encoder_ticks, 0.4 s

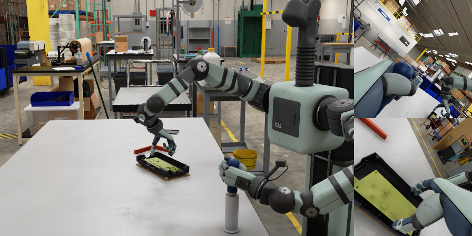R joints 121 15 13 72 70 -65 114, 463 -347 79, 12 -4 -99, -99 -8 -12, 68, tips 13 -1 104, 19 80 105, 6 79 105, -9 34 55. L joints 71 68 72 104 -41 -33 -11, 476 155 195, -19 -96 18, -97 16 -18, 0, tips 29 -51 85, 17 -32 67, 5 -32 66, -8 -28 63. Torso joints 626. Base. Camera 1120 1160 589, -42 -88 -22, -90 44 -1
3420,2214,2201,2873,2849,1313,3347,68,13,-1,104,19,80,105,6,79,105,-9,34,55,2861,2824,2871,3236,1583,1675,1928,0,29,-51,85,17,-32,67,5,-32,66,-8,-28,63,626,0,0,2048

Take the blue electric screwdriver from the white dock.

3420,2214,2202,2873,2850,1313,3347,68,13,-2,104,19,80,105,6,79,105,-9,34,55,2866,2831,2868,3239,1593,1676,1926,0,28,-61,80,17,-38,46,5,-37,45,-8,-36,40,626,0,0,2048
